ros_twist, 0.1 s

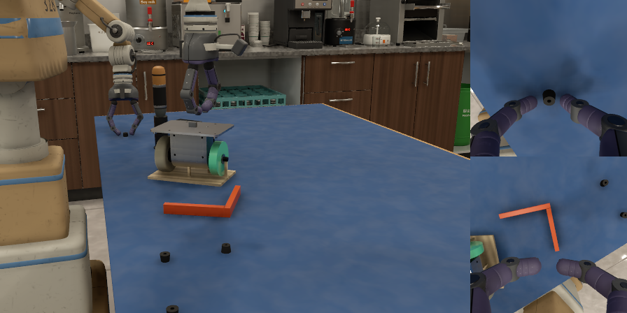R 361 -266 957, -1 0 -100, -64 -77 1, 15, tips 0 -16 130, 0 16 131. L 261 431 778, -4 -21 -98, 99 -17 0, 25, tips 0 21 146, 0 -21 147. Base. Camera 167 -1175 1139, 26 93 -27, 96 -27 0

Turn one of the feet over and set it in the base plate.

right_twist: {linear: {x: 0.000, y: 0.000, z: 0.000}, angular: {x: 0.00, y: 0.00, z: 0.00}}
right_gripper: {position: 0.015}
right_thumb: {thumb_x: 0.000, thumb_y: 0.000, thumb_z: 0.000}
right_index: {index_x: 0.000, index_y: 0.000, index_z: 0.000}
left_twist: {linear: {x: 0.002, y: -0.017, z: -0.017}, angular: {x: 0.61, y: -0.12, z: 0.06}}
left_gripper: {position: 0.026}
left_thumb: {thumb_x: 0.000, thumb_y: 0.000, thumb_z: 0.000}
left_index: {index_x: 0.000, index_y: 0.000, index_z: 0.000}
cmd_vel: {linear: {x: 0.000, y: 0.000}, angular: {z: 0.00}}
